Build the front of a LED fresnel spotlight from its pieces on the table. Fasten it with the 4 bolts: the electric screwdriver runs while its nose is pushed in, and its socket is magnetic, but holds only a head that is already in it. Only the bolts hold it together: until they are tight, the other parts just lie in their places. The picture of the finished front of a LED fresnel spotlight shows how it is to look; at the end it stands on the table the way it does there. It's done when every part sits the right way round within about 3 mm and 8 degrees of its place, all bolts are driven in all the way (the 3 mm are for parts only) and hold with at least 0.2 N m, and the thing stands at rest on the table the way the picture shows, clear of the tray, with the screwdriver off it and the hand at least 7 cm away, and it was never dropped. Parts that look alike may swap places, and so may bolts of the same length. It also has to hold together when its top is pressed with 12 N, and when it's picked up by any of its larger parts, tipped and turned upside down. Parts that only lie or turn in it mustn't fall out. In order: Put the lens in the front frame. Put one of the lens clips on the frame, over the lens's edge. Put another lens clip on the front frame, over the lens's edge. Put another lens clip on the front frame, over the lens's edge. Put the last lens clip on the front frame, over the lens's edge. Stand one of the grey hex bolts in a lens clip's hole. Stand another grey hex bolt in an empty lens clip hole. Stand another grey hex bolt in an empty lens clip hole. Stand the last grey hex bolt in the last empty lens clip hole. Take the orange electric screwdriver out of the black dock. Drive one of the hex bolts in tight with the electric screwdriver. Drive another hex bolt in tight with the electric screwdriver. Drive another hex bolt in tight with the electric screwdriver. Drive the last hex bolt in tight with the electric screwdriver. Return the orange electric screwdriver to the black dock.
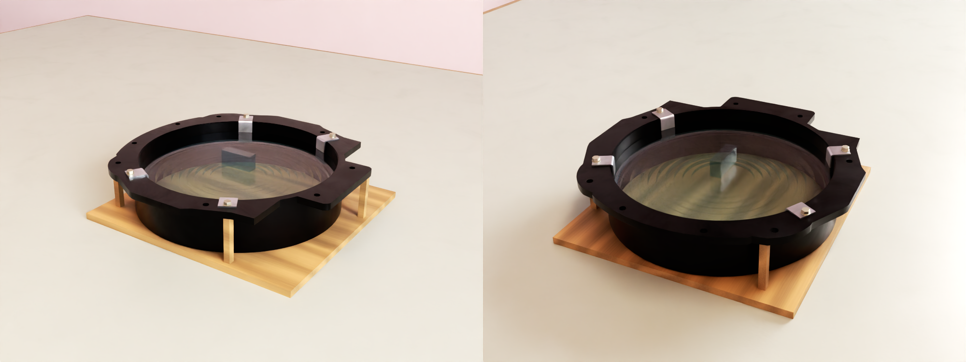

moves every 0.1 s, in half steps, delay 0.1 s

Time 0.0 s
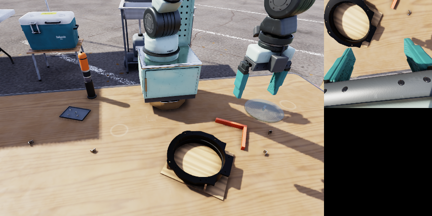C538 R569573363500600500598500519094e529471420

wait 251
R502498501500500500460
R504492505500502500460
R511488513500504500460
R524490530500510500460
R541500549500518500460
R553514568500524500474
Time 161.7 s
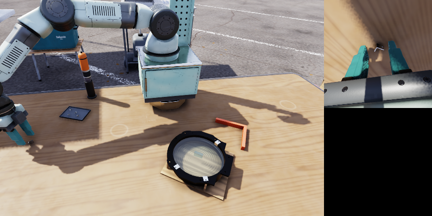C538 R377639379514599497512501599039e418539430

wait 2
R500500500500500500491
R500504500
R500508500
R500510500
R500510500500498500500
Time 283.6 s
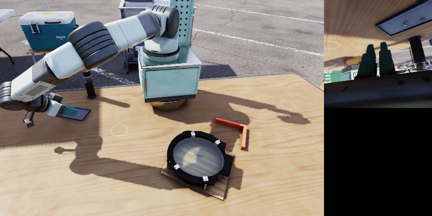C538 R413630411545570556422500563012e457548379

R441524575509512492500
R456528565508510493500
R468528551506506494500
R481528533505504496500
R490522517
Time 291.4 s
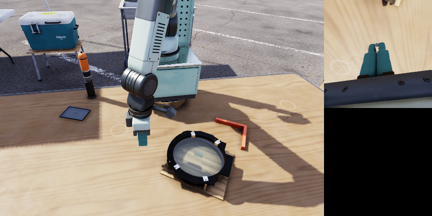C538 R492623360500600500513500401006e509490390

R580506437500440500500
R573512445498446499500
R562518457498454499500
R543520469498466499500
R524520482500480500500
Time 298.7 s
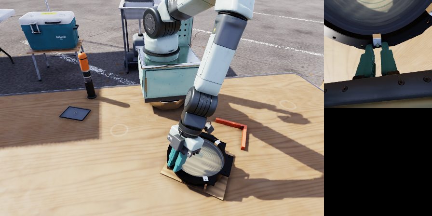C538 R515631344473593476566500425016e550505394

hold
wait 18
R501500498
hold
hold
hold
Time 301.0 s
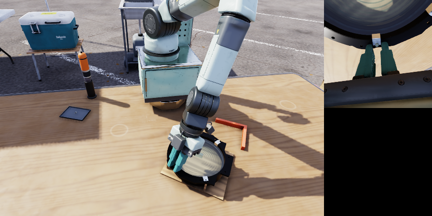C538 R515631344471592474566500425016e552506394

hold
R500500500500500500484
hold
hold
hold
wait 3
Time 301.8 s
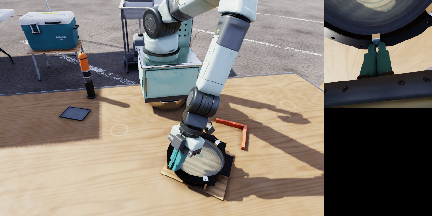C538 R515631344471592474566500425006e552506394

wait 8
R500502500
R500504500501500498500
R500504500505500496500
R500506500507500492500
R498506499509500489500
R498506499510498487500
R500506500510500487500
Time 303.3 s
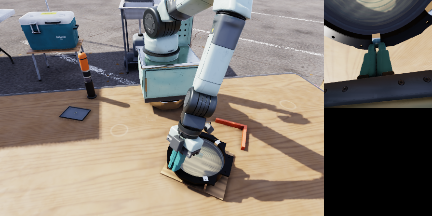C538 R515631344476594478566500425006e546504392

R500506500509500489500
R500504500509500489500
R500504500510498487500
R500506500510500487500
R500506500510500487500
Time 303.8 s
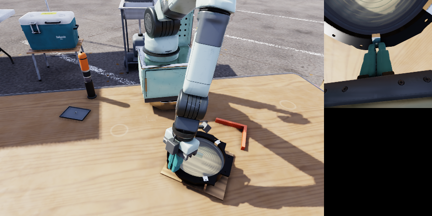C538 R515632344486598486567499425006e534501387

R500506500511500485500
R500506500511498485500
R500504500511500485500
R501504498510492487500
R504504498507460492500
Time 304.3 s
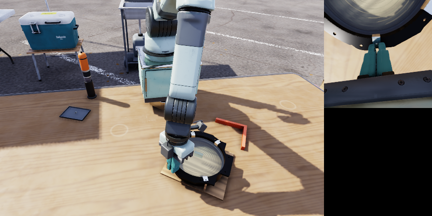C538 R515632344499600495566497425006e521501383

R505504496502426497500
R509504496501404498500
R509504496500392500500
R510504499500382500500
R511504502498384499500
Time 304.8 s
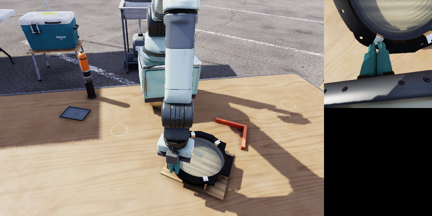C538 R516632343503600500598497480006e512502381

R510504503500384500500
R509504505500382500500
R508504507500382500500
R507504508501380498500
R504504509500382500500
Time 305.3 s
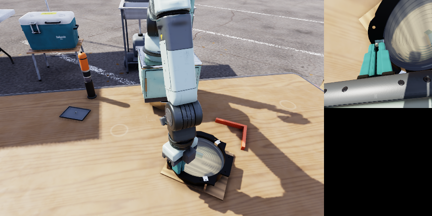C538 R519632344502600502568497573006e505503380

R503504511500382500500
R501504510500384500500
R498504511501382498500
R497504510501382498500
R493504508500382500500
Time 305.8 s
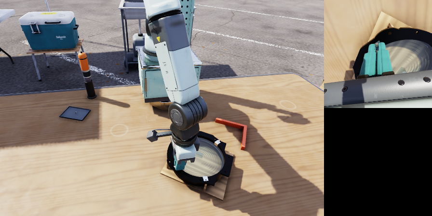C538 R520632346499600503472497596006e497504380

R492504507500380500500
R491504504499384497500
R490504501499392497500
R491504499500402500500
R494504499499426502500
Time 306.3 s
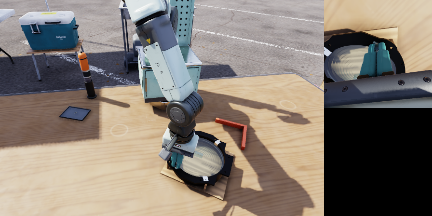C538 R518632348498600500404498528006e487506380

R497504498500456500500
R498504499498492499500
R503504499498524499500
R505504499500558500500
R508504498500586500500
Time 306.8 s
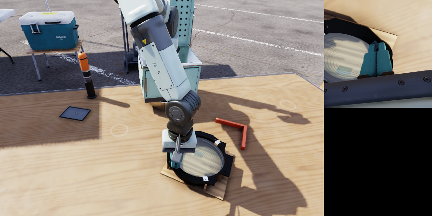C538 R517632348497600499400497501006e485506381

R507504495500604500500
R508504493500616500500
R506504490500618500500
R504504489499620502500
R502504488499618502500
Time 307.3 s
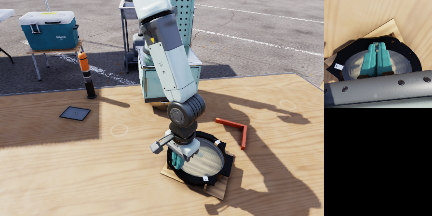C538 R519632347498600502438497578006e493505380

R501504487499618502500
R498504487500616500500
R497504489500616500500
R494504490499616502500
R493504492499616502500
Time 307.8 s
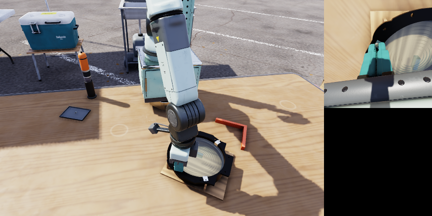C538 R520632345502600504535496594006e501504380

R491504492499620502500
R490504494499618502500
R490504497499620502500
R489502498500620500500
R490502501500618500500
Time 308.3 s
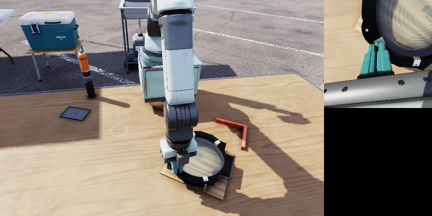C538 R518632343503600501598496518006e509502381

R491502504500618500500
R492502507499618502500
R493502508500616500500
R495502509500616500500
R497502510502616501500
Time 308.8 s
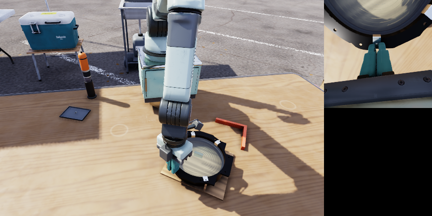C538 R515632344503600497565496424006e517501382

R498502511502620501500
R500502512500618500500
R503502511500618500500
R506502510500616500500
R509502508500616500500
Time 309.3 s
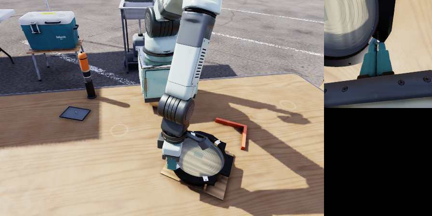C538 R514632346500600497469497405006e529502385

R509502508500620500500
R511502504500618500500
R511502502500616500500
R512502500499608502500
R510502499499598502500
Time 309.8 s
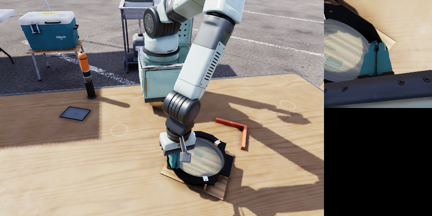C538 R516632348498600499403498477006e545507389

R506502497500570500500
R504502498500544500500
R502502497500522500500
hold
hold
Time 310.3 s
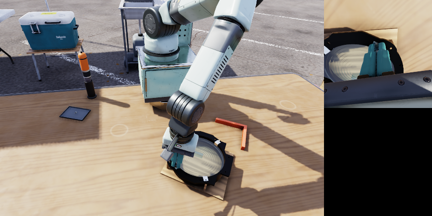C538 R518632348497600501405497533006e552512391

hold
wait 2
R501500498
R501498498500500500500
hold
hold
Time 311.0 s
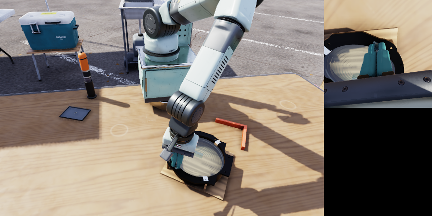C538 R518632348497600501406497533006e552512391

hold
hold
hold
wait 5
R498496499
hold
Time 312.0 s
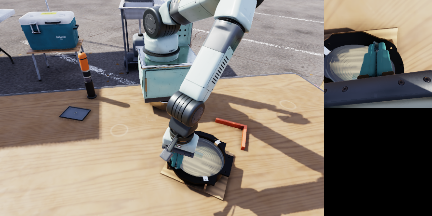C538 R518632348497600501406497533006e552512391

hold
hold
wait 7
R498498499499500502515
R498500499499500502510
hold
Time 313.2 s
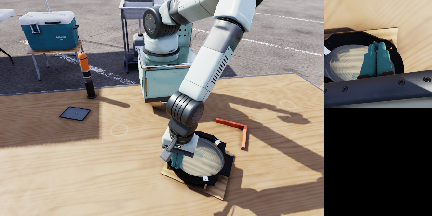C538 R518632348498600501406497533006e552512390

R500500500
hold
hold
hold
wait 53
R500494500
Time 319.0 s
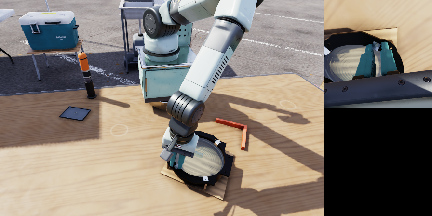C538 R518632348497600501406497533016e552512391

R500484500
R488476509500492500500
R466474522501478498495
R441474535501462498500
R422478548498450499500
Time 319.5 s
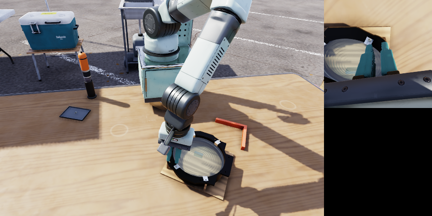C538 R514628351498600501403497524016e550508392

R412484558498444499500
R408488560500442500500
R406492559502440501500
R407494557501440498500
R406496559501440498500
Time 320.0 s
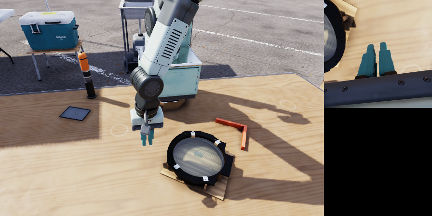C538 R490624365498600499404498474011e527495390

R409498558502442501500
R410500561502440501500
R414504561503440502500
R413506563505440503500
R409506563506440506500
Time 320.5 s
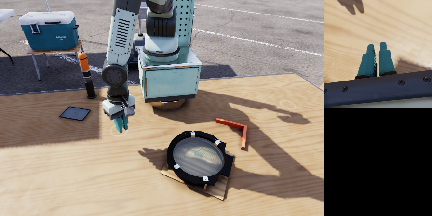C538 R467624381498600499430498429011e496488392

R409508563507442508500
R409512566507442511500
R408512567506440513500
R412512565505440515500
R413512563504442516500
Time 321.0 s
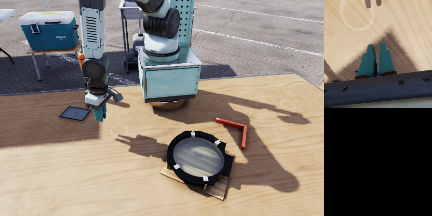C538 R443627397488599501475499403011e470488401

R414514561502442517500
R413516563501442519500
R414518566498442520500
R416520562495444520500
R417526561493444521500
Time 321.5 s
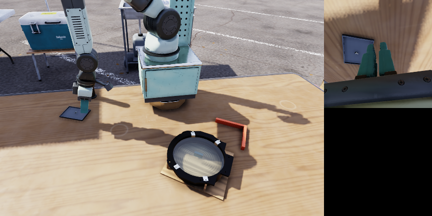C538 R421631413474596492527500404011e445492420

R425530554491450520500
R438532548491460516500
R458530533494472510500
R478524515496486507500
R490518506498494503500
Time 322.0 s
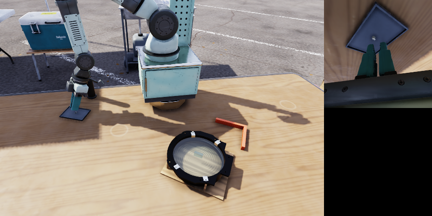C538 R406638424467591475559500419011e428502444

hold
R499502502
hold
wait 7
R500502500
R499504497
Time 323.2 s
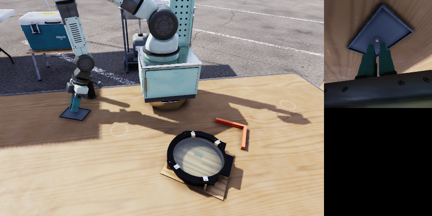C538 R405640425466590474560500420011e426505446

R498508496500498500500
R497510498
R497510501
R498510499
R498510499
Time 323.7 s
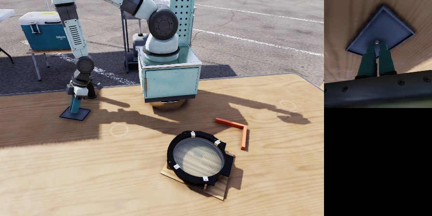C538 R404642425466590474561500421011e424507446

R499508497
R500506500
R500504500
R500504500
R501504498
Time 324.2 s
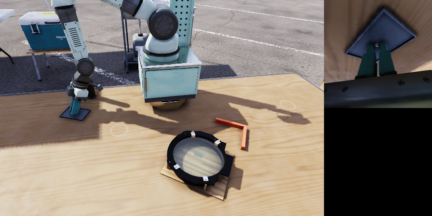C538 R404644425466590474561500421011e424509445

R501506498
R500500500
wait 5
R500500500500500500489
hold
hold
hold
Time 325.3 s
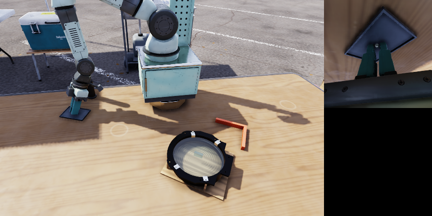C538 R404644424466590474561500421011e423509445

hold
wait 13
R500494500501498498500
R500488500505498496500
R501486498512500484500
R503488499519500474500
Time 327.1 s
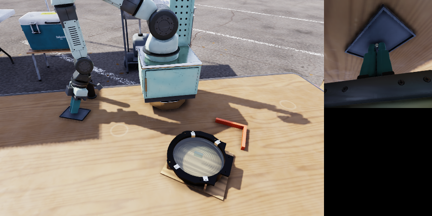C538 R404642424469592476562500421006e424508445

R503492499528498463500
R504492500533492459500
R505492499530468469500
R504494500520442481500
R504498500511426493500
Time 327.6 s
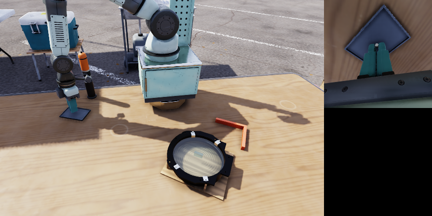C538 R405640424497600497573500431006e428503438

R503500499504424498500
R503500499500420500500
R503500499500422500500
R503500502500420500500
R503500499500422500500
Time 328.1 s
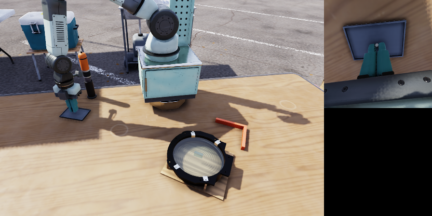C538 R406640424500600500600500494006e427504441

R502500501500422500500
R503500499500422500500
R503502499495422497500
R504504500489426491500
R505506503477450480500e471546626
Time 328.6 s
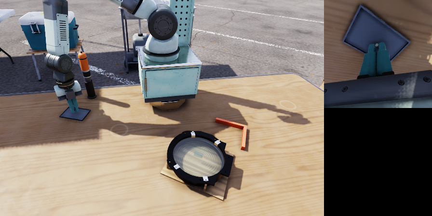C538 R407640424502600498580500560006e425505448

R507506500467474469500
R504506498464492466500
R501504498469498470500
R500504500478500478500
R500506500487500486500
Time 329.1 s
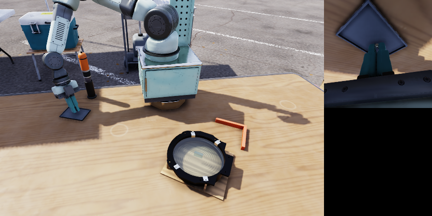C538 R408641424527593475568501574006e420522481

R500504500492502493500
hold
R500500500500500500500
hold
hold
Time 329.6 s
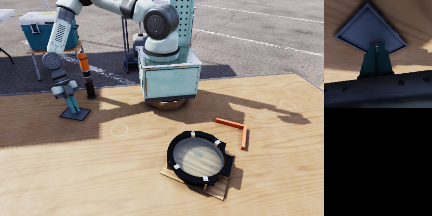C538 R408642424531590471568501573006e420528487

R499502502
R501506503
R502508501
R502506501
R500504500
R500506500
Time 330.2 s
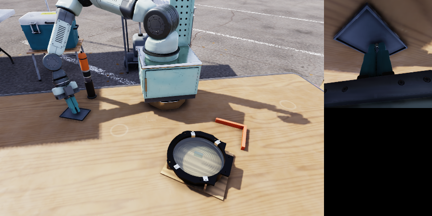C538 R408643424531591471568501573006e420529487

R500506500
R500506500
R500500500
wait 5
R500500500500500500515
R500500500500500500507
hold
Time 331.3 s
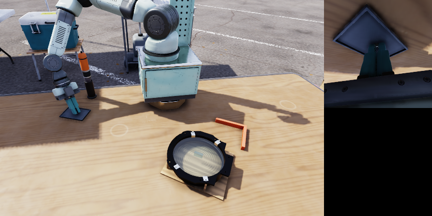C538 R408644424531591471568501573006e419529487

hold
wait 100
R499498502
R499492502
R499484502498500496500
R499478502489498487500
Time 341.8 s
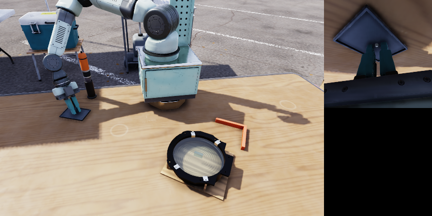C538 R408643424531591471568501573013e420529487

R495478504481498477503
R494482506472498468500
R494488506466496462500
R494496506467496465500
R496502502475498472495
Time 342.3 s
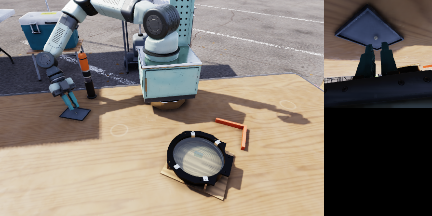C538 R407638426549575456566500575016e421542497

R497506501483498481500
R500508500490498490500
hold
hold
hold
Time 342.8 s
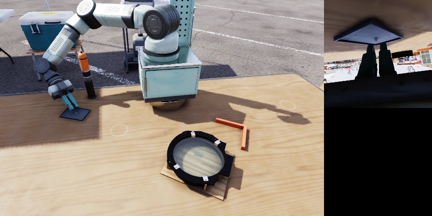C538 R406639426560560448565501576011e421555498

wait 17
R501502498
R502504497
R505506496501502498500
R505508496
R505508496
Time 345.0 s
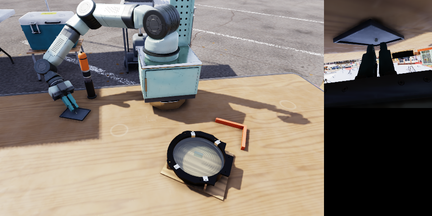C538 R407640426560560448566500575011e421555498

R503508495
R502506497498500499500
R504506498
R503504499
R500504500
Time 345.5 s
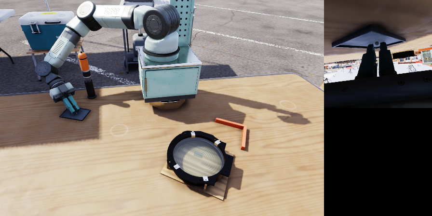C538 R407642425561559447566500575011e421557498

R500506500
R500506500
R501506498
R500500500
hold
hold
